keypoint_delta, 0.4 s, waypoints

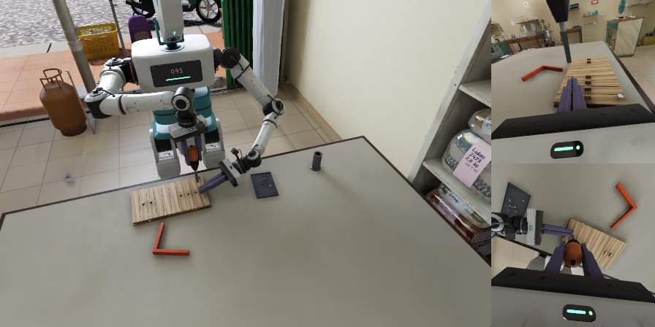R -208 770 899, 0 100 0, -84 0 -54, 38. L -198 944 906, -85 25 -47, -49 0 87, 2. Base. Camera 1761, -1 66 75, 100 2 0

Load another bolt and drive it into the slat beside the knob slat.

R501540502492500494509500504 L500499500502500496498500504
